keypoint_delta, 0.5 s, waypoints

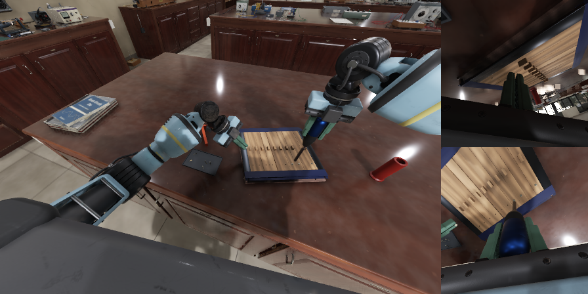R 289 322 330, 0 100 -1, 93 0 -37, 35. L 94 450 389, 68 73 -9, 57 -45 69, 2. Base. Head 12 50. Camera 521, 0 76 65, 100 0 0

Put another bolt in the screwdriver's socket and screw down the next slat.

R500499500509500496490500503 L530521512523472511542452489 B500500500
